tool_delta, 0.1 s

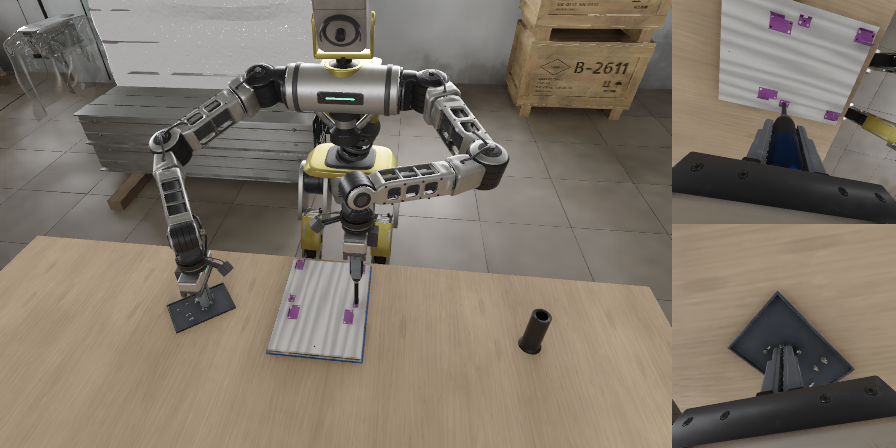R -349 815 708, 0 100 0, -5 0 -100, 2. L 26 687 686, 0 100 0, 13 0 99, 31. Base. Camera 1590, -2 63 77, 100 3 0

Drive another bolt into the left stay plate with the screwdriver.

R501501493500500500503 L500500509500500500470 B500500500
